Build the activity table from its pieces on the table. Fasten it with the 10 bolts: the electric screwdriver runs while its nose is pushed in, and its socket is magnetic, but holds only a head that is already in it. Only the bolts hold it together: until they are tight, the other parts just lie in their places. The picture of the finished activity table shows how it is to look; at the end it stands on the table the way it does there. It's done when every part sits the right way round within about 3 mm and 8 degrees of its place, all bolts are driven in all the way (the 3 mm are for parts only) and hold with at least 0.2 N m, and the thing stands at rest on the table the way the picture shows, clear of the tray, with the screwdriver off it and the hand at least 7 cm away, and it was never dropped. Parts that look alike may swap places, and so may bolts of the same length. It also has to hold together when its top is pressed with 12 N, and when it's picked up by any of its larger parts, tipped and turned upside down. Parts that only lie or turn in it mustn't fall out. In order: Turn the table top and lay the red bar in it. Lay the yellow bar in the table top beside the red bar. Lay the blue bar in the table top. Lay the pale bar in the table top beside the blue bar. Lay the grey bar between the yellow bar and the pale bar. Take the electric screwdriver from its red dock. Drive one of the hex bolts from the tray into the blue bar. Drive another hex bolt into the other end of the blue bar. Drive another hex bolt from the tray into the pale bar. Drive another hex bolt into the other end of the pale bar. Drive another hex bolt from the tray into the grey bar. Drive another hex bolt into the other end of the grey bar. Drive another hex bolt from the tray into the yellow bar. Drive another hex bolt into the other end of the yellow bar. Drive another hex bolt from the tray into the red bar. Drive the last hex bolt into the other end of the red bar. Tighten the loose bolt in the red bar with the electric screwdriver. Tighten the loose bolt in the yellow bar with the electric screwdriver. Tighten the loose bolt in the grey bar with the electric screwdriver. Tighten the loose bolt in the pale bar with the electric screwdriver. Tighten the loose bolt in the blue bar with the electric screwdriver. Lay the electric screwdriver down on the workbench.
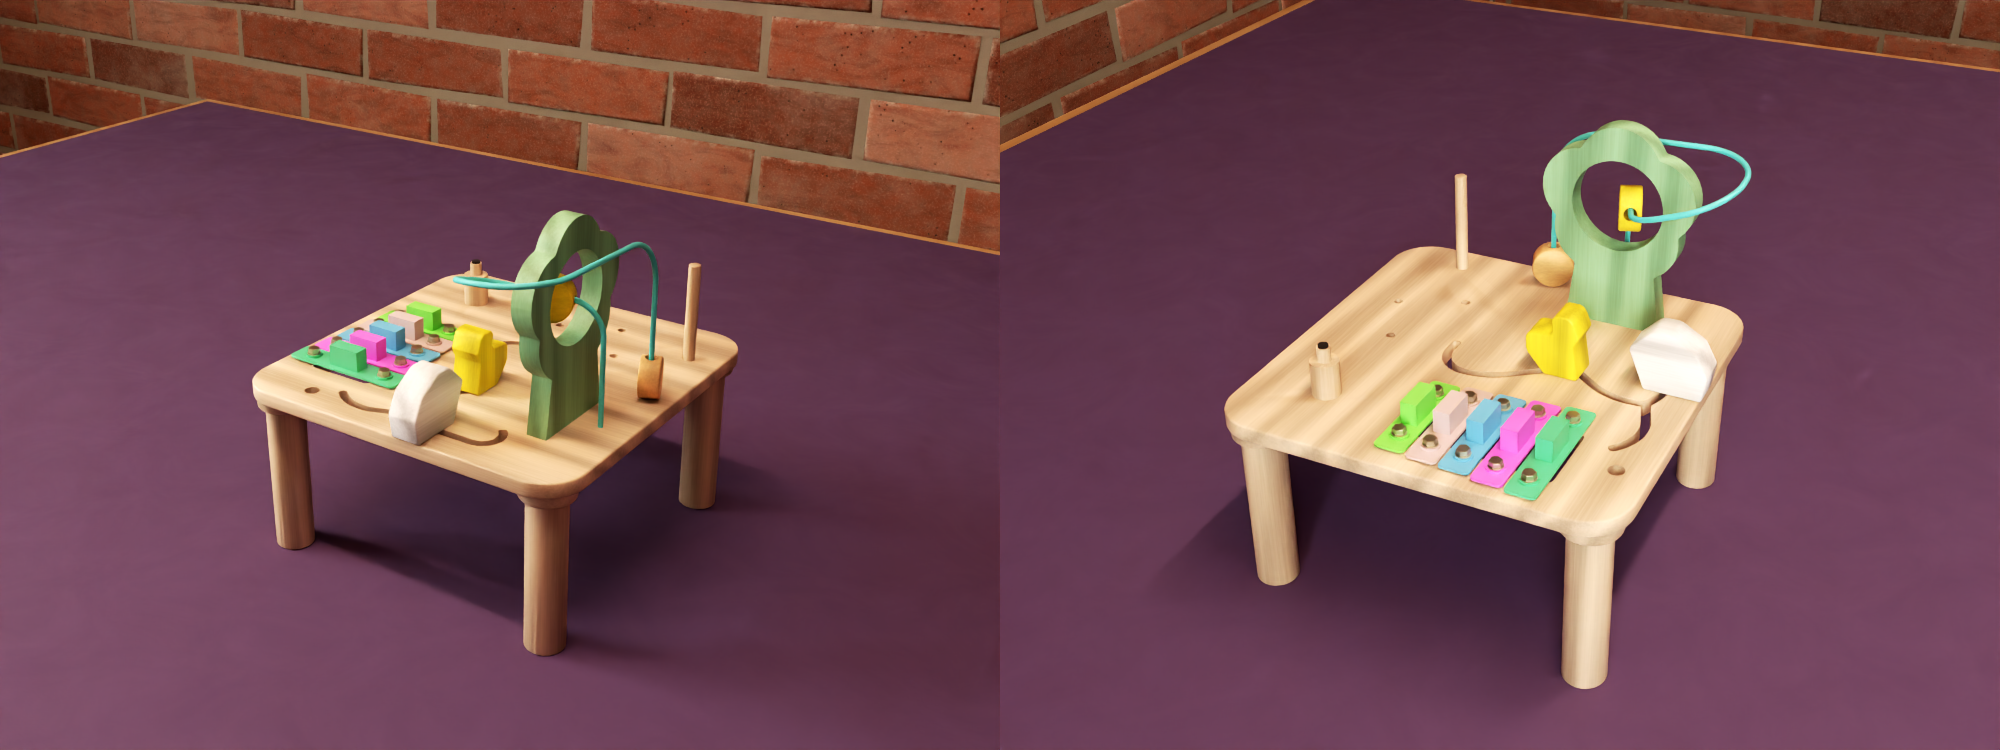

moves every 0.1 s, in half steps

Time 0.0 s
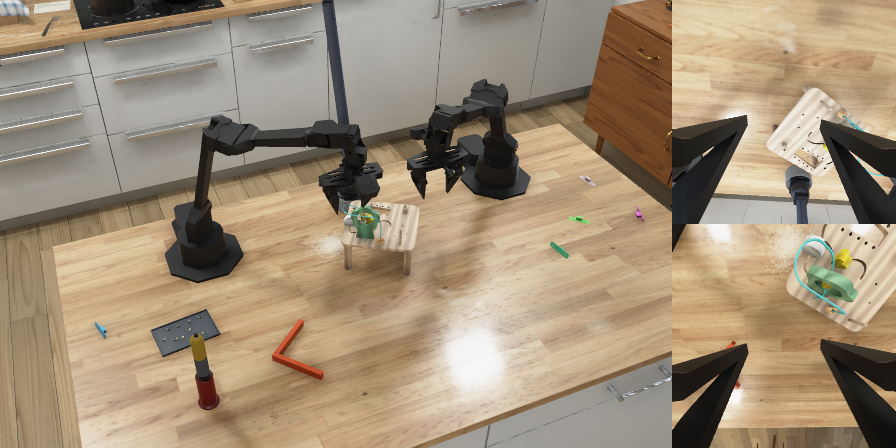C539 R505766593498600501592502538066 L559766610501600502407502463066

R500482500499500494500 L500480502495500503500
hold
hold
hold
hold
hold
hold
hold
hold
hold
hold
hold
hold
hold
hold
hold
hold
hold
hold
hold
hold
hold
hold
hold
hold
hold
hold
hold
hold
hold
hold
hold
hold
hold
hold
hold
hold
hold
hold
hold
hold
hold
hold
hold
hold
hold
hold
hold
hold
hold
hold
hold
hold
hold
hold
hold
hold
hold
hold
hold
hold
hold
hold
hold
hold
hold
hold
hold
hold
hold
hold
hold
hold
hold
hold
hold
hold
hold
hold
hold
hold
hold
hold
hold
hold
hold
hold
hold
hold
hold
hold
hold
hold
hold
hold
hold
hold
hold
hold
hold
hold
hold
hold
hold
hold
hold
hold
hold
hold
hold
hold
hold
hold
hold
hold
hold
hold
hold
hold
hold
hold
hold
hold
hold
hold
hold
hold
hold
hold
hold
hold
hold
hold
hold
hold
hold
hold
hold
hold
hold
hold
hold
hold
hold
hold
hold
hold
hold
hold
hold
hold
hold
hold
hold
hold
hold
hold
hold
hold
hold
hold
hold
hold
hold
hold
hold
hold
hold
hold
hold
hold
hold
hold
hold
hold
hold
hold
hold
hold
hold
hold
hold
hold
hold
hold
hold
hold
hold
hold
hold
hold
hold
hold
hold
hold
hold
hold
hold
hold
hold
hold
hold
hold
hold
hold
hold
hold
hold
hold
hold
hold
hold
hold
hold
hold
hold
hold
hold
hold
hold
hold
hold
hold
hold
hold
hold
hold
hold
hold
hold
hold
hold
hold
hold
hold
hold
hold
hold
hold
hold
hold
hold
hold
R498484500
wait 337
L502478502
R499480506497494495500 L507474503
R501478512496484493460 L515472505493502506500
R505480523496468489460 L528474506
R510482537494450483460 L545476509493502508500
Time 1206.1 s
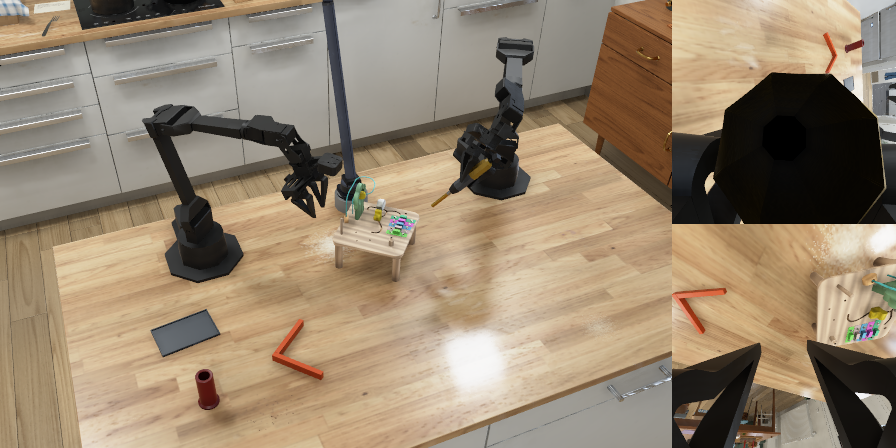C539 R489765592535593487546495589042 L579769624447576462420441495027

R639478557493480465500
R639476559493480465500
R639474561495478464500
R639474561494478462500
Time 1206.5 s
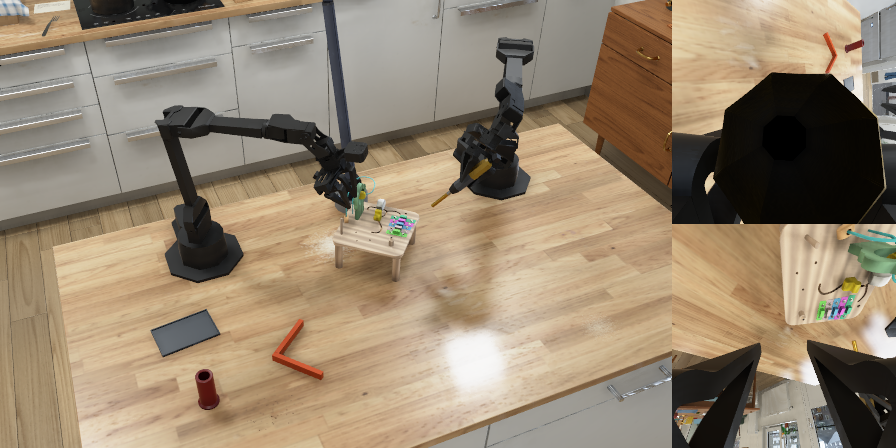C539 R510765601551585489535491593042 L579769624447576462420441495027

R639472561496478462500
R639472561496480462500
R639470561498480464500
R638468563498480464500
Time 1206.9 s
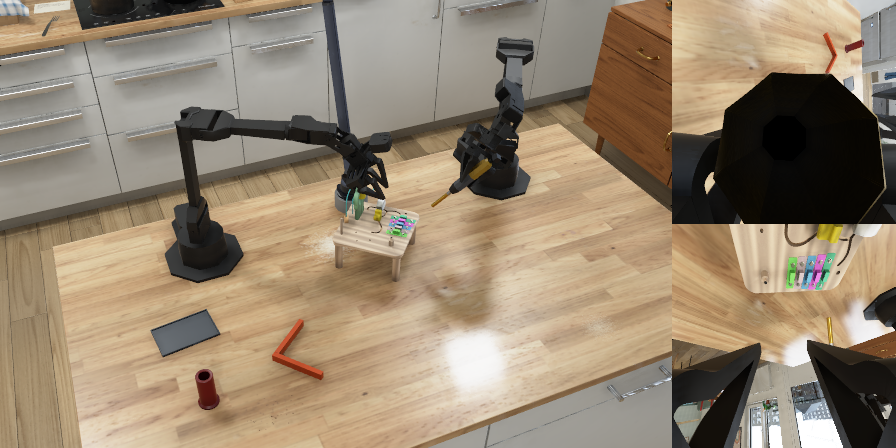C539 R531764610565576494523488597042 L579769624447576462420441495027

R638468563500480463500
R638468561500482461500
R633470560502482463500
R624470556503484465500
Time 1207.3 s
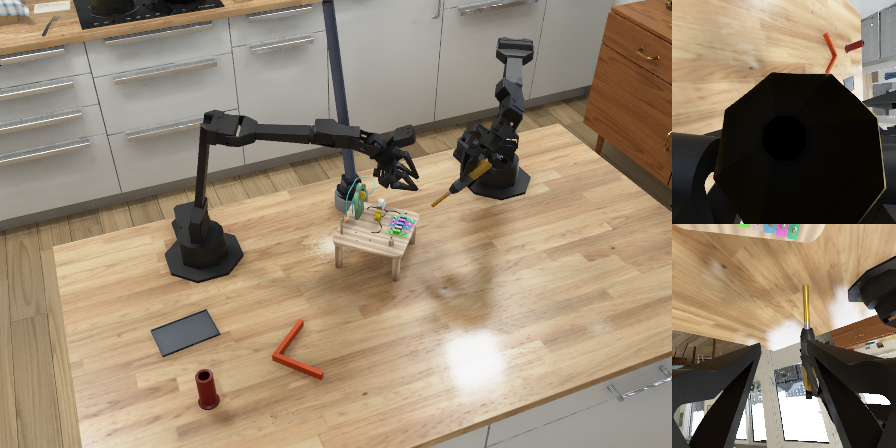C539 R551764619577564502511484598042 L579769624447576462420441495027

R609470551502486469500
R591470544502488473500
R573474536502492479500
R559478526503494483500
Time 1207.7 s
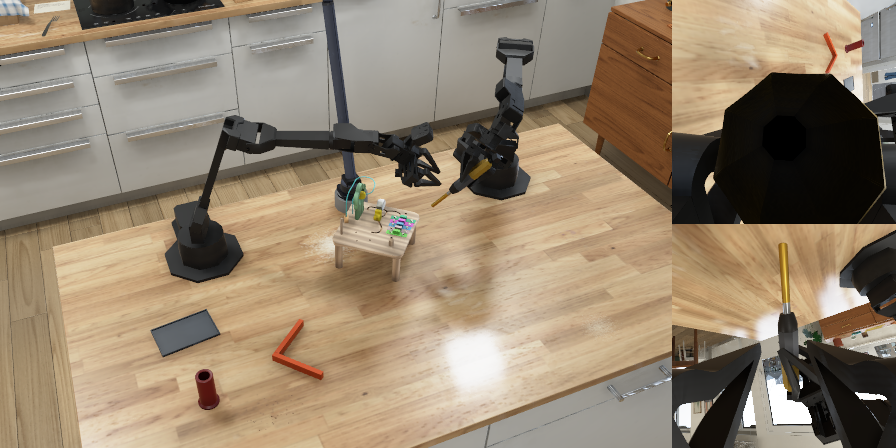C539 R565765625582556507504482598042 L579769624447576462420441495027

R546482517
R537482509
R528480506500500492500
R522476506
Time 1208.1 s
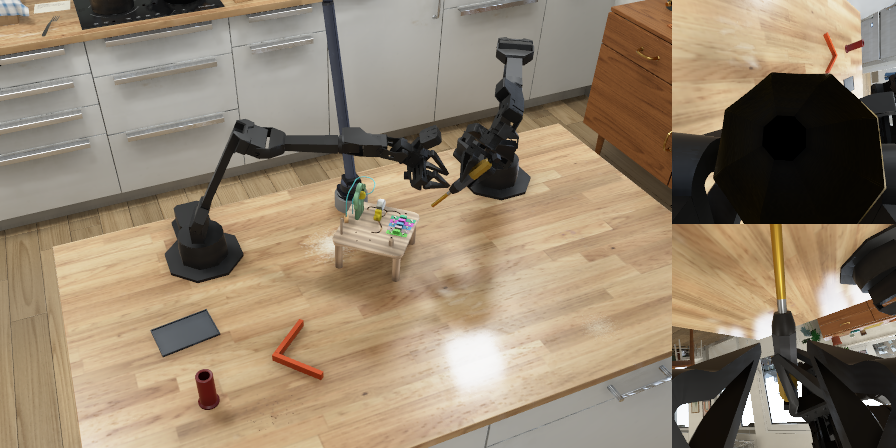C539 R570767625583555508503482598042 L579769624447576462420441495027

hold
hold
hold
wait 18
R508470507
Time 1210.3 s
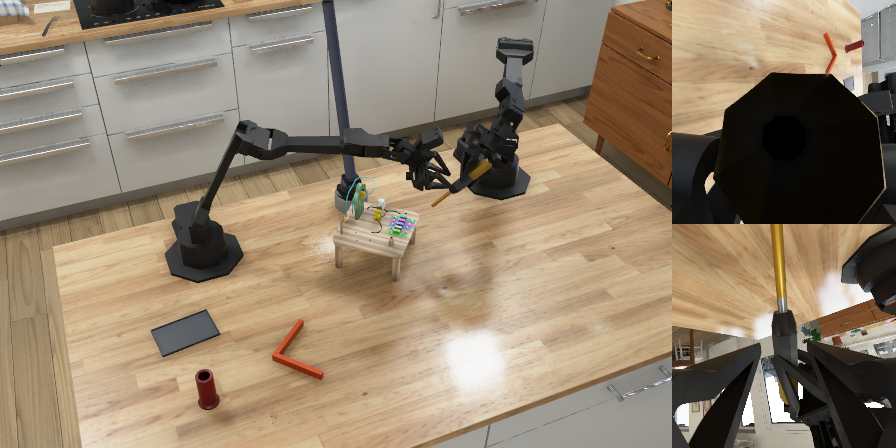C539 R571768625583555507503482598042 L579769624447576462420441495027

R512472508
R518478508
R523482512
R527488511
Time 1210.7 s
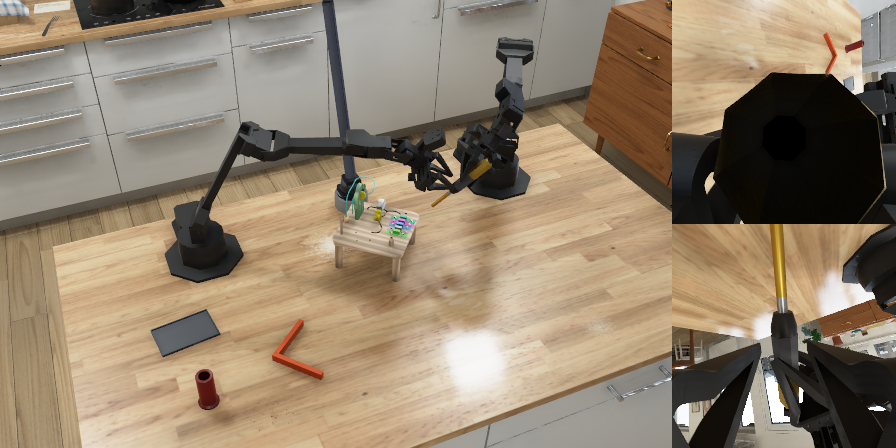C539 R573769626583555507503482598042 L579769624447575462420441495027

R527488511
R524484509
R522480508
R516474509
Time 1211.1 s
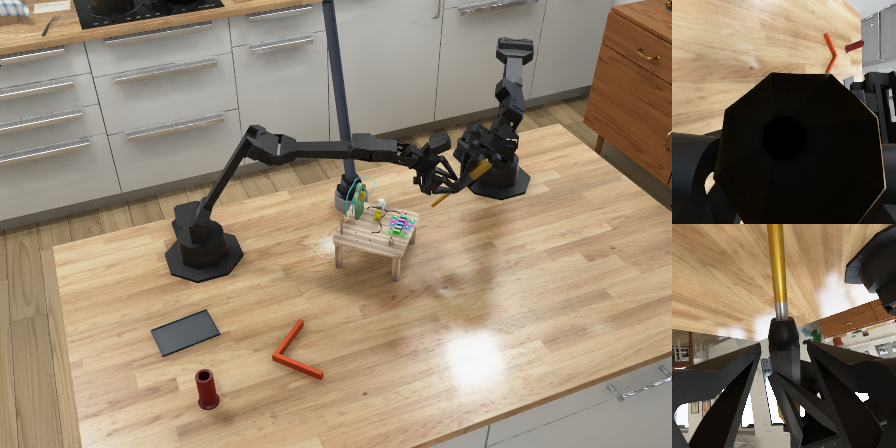C539 R576772626583555507503482598042 L579769624447575462420441495027

R512472508
R508468509
R506468509500500492460
R506468507500500492460
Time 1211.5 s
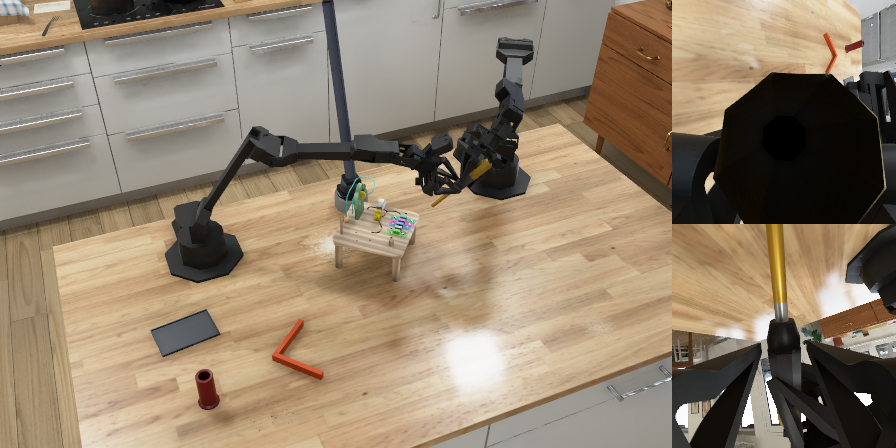C539 R577773626583555507504482598036 L579769624447575462420441495027

R504466507500500492464
hold
hold
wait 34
L500472498493498504514
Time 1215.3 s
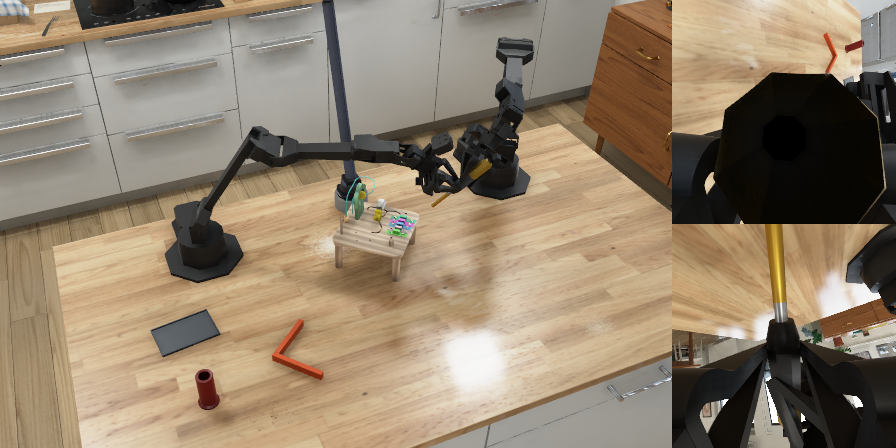C539 R577773626583555507504482598028 L579769624447575462420441495027

hold
hold
hold
R501460504 L500476498
R499450496500500490500 L497482507496500503500
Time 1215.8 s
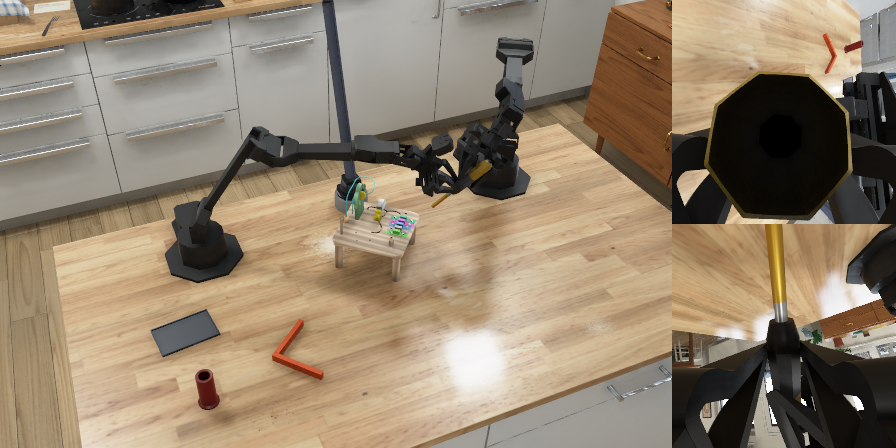C539 R577773626583555507504482598028 L579769624447575461420441495041

R495444487499500488500 L498486519496500501500
R495448477 L497486533498500500500
R495450466500502490500 L497484546
R489428459499504488500 L496482548
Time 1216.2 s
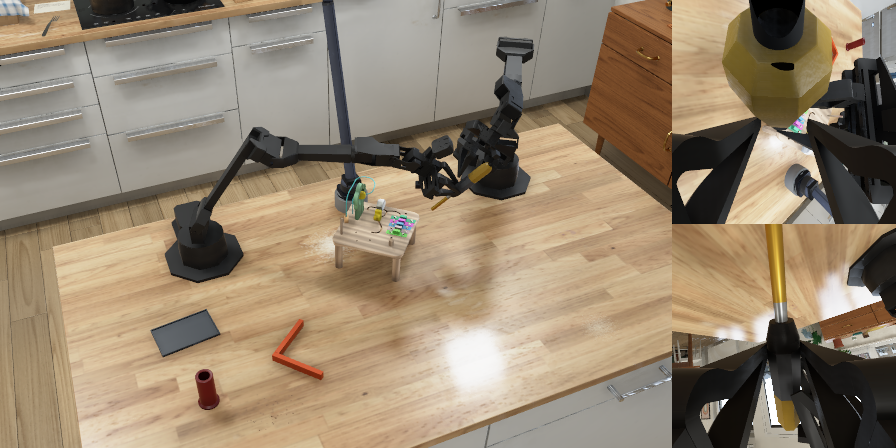C539 R577774624583556507503482598028 L579769628447576462420441494041

R484410461499504486500 L497482546496502499500
R472404463500504490500 L499484545495506495500
R458402464501508494500 L501486553496510489500
R440412456501512504500 L509488572497520474500
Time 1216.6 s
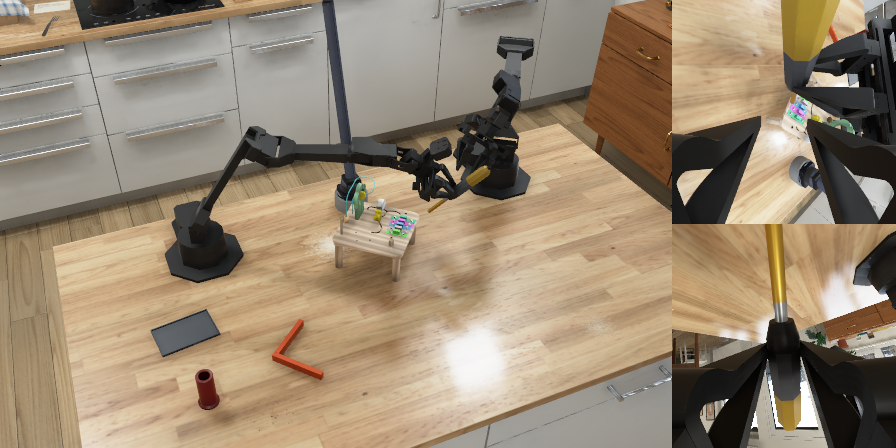C539 R574772619581558505506482598028 L580768635449578463417444497041

R421428443502516512500 L522486587498528460500
R405444428502518518500 L555480578500536441500
R394454416503522522500 L589472553499538429500
R389466411501524524500 L615464511501534428500
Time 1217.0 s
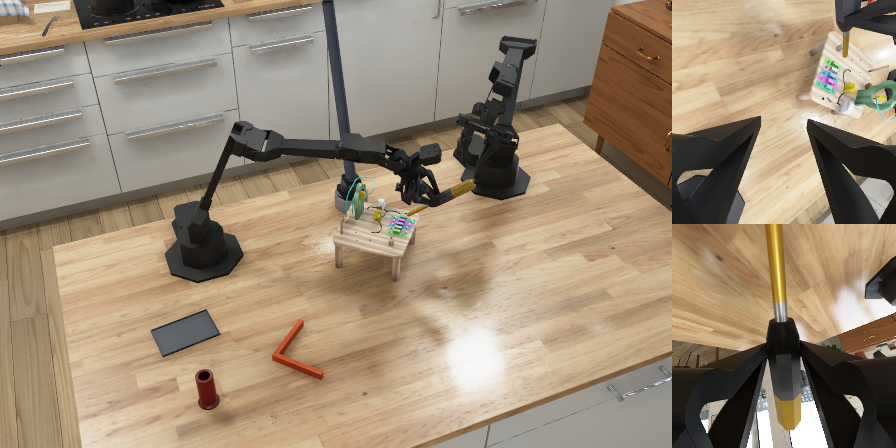C539 R560773609571571499518482597028 L588768647470592473405473514041

R386476414501524526500 L623462480503524436500
R387486420504524528500 L612468458506514450500
R388496424504524528500 L594472452505506464500
R390506423503524526500 L565476458501504477500
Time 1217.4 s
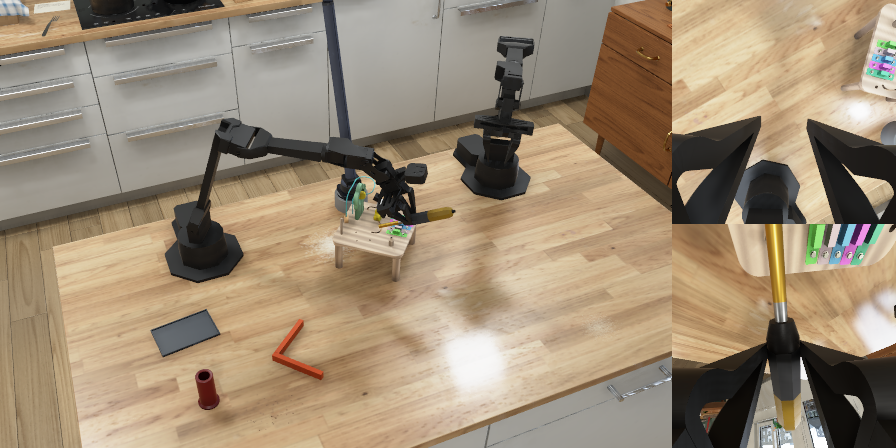C539 R543780597554584493534486593028 L605765642494598479403499523041

R392516423503524526500 L540480469
R396524424503524524500
R400532425505524523500 L510484488
R405552426505524525500 L505486493496500499500
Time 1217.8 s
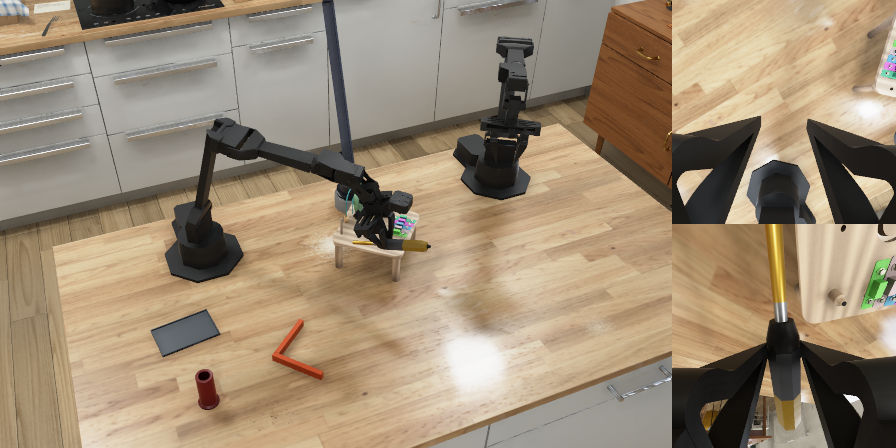C539 R527791586536593491547490588028 L608764640497598480403502523041

R409566429506524527500 L503486493
R412572431506522527500
R415576436506520527500
R422574441505520523500
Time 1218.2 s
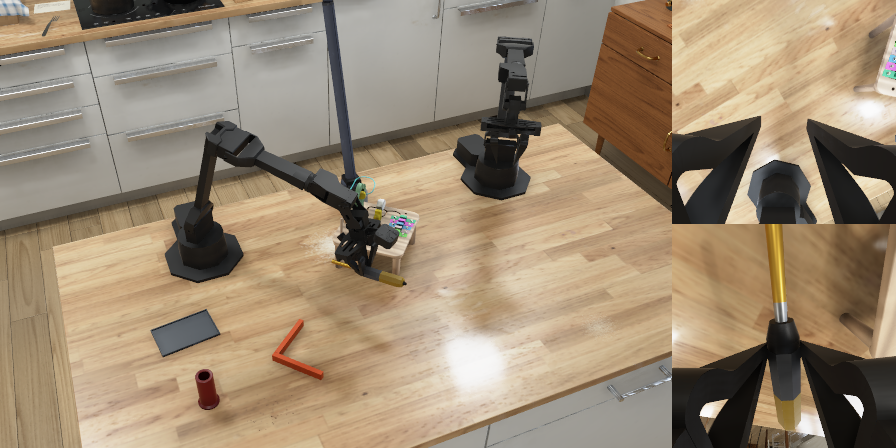C539 R513804576518598492558496582028 L608764640498598480403502523041

R432566449504518520500
R449556460503514514500
R463548469502510508500
R479542480499506504500
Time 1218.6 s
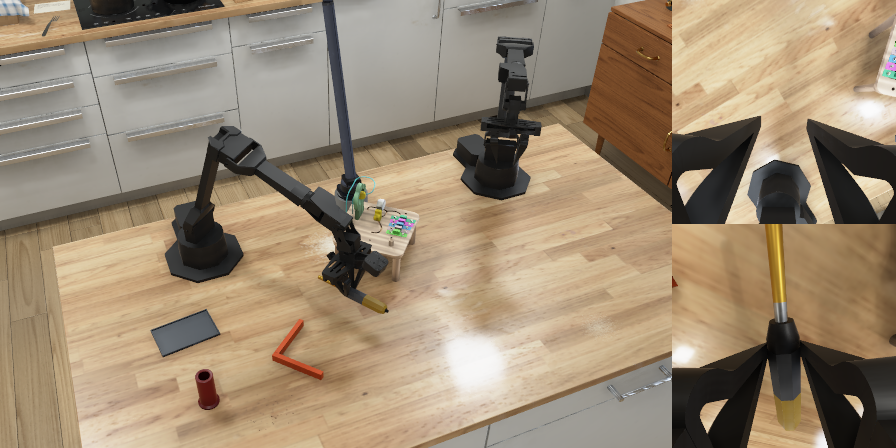C539 R504815570508599493563500577028 L608764640498598480403502523041

R491538486498504500500
R498530490
R503520493
R505510493
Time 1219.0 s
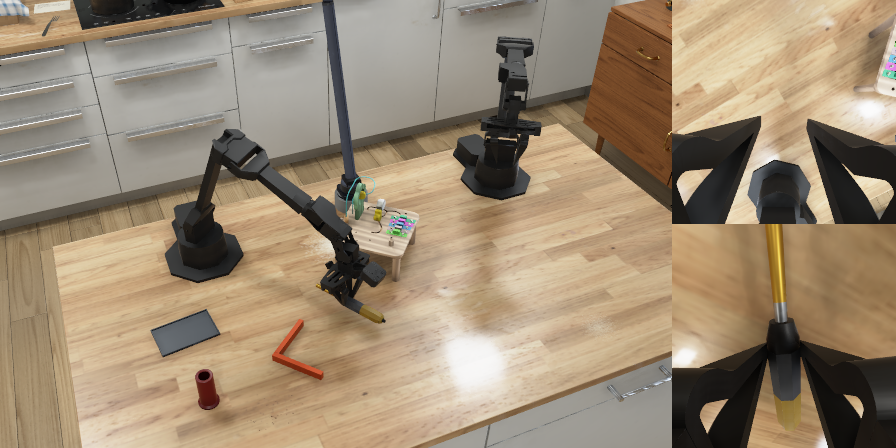C539 R503822569507600493564501577028 L608764640498598480403502523041

hold
R505494493
hold
hold
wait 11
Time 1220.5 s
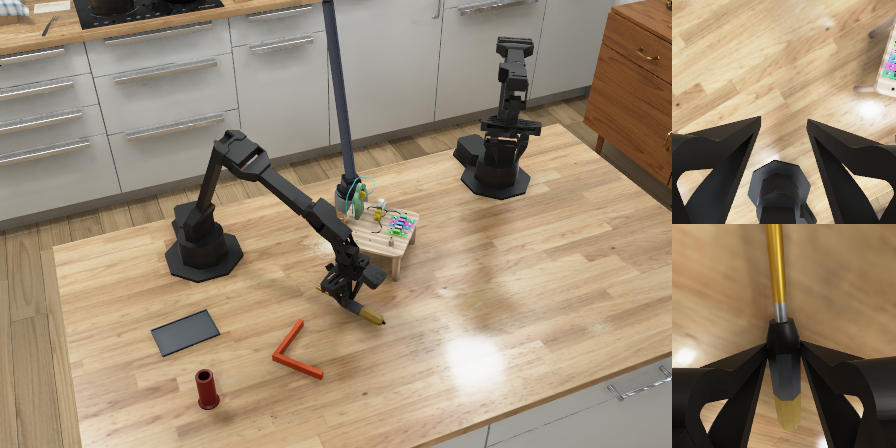C539 R503823569507600493564501577028 L608764640498598480403502523041

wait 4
R505490493
R503494493
R503500495
R505502495
R505502495
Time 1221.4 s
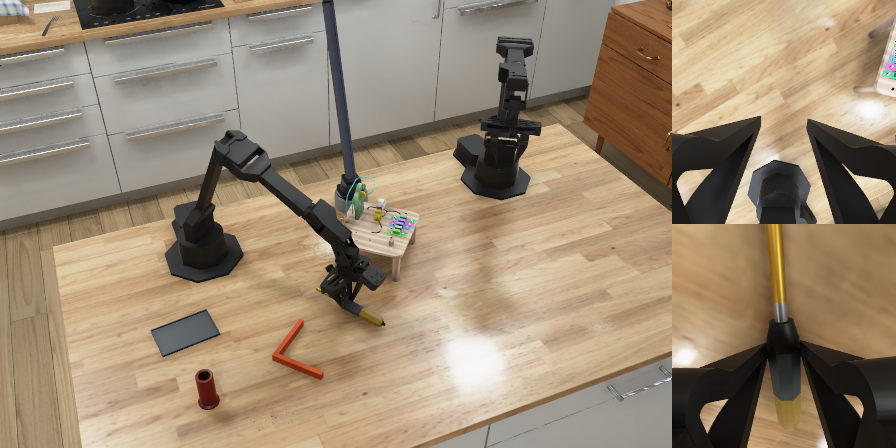C539 R503824569507600493564501577028 L608764640498598480403502523041

R505500495
hold
hold
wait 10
R505494497497502496514
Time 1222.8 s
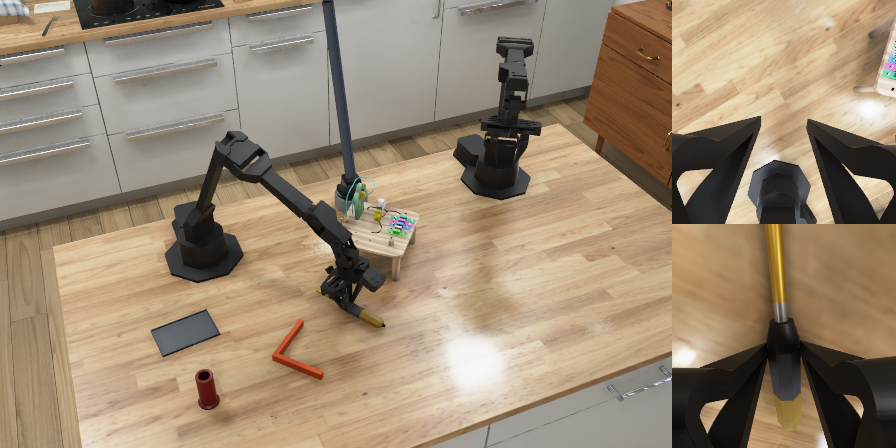C539 R503825569507600493564501577028 L608764640498598480403502523041

hold
hold
hold
R504488497
R509468494497500495500
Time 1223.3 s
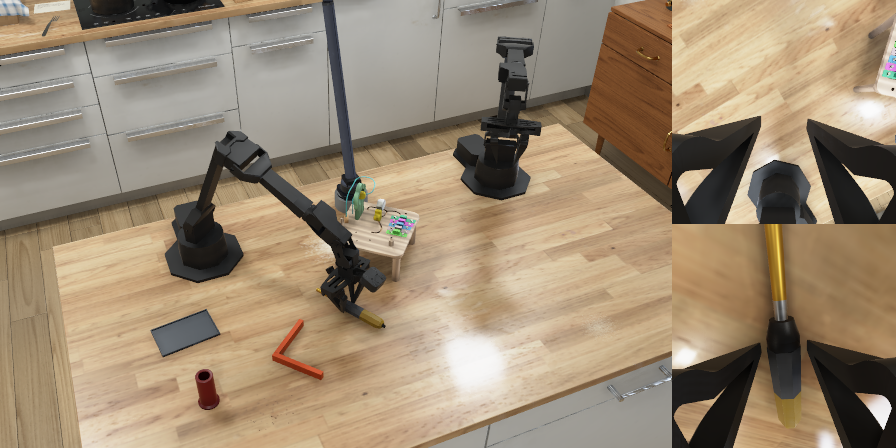C539 R503825569508599493564501576042 L608764640498598480403502523041

R515448493496498493500
R517428492
R519412492
R517408494496498489500
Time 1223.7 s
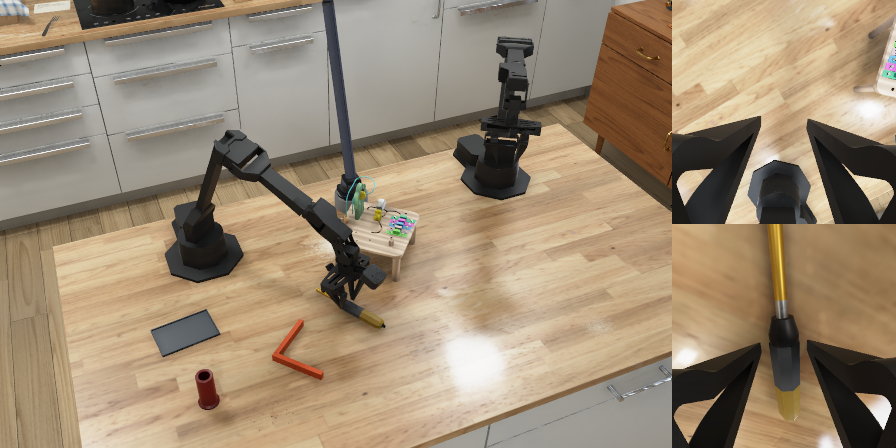C539 R503822569507600493564501577042 L608764640498598480403502523041

R511414496
R500426498
R486432501496500493488
R472428504496500493500
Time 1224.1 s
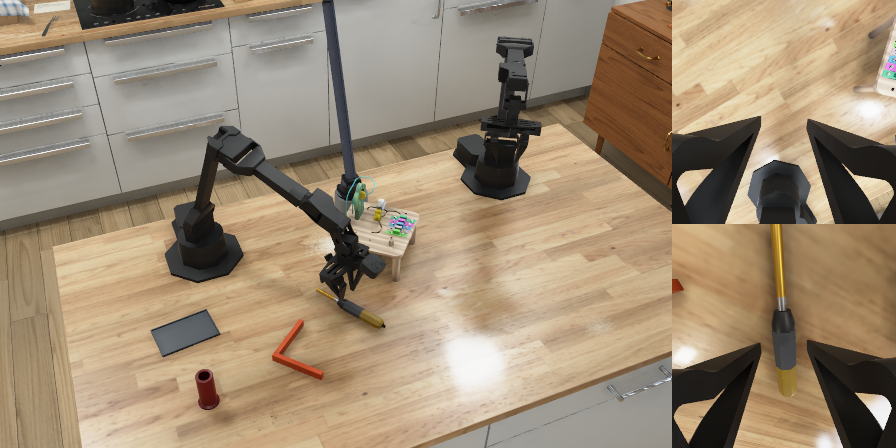C539 R503814570508599493564500577040 L608764640498598480403502523041

R455422508496498493500
R441408512
R430396515494498491500
R425386520494498491500
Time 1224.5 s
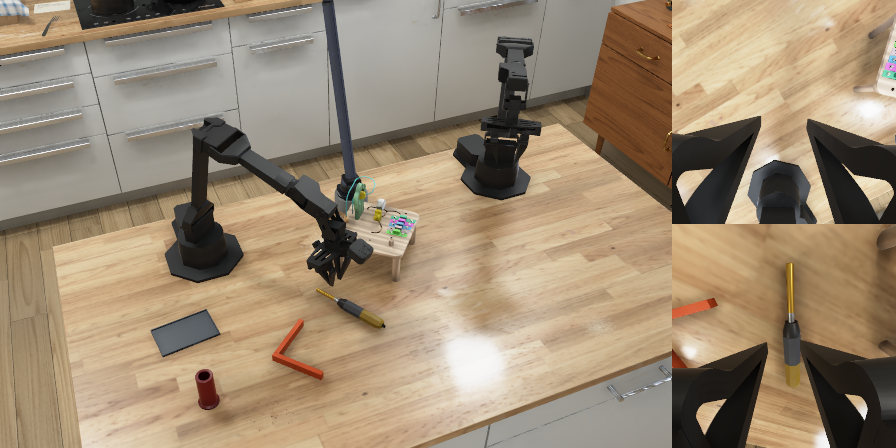C539 R494804572509599492563500578030 L608764640498598480403502523041

R421382523494496491500
R419382525494496491500
R419384525496496491500
R419386525496496491500
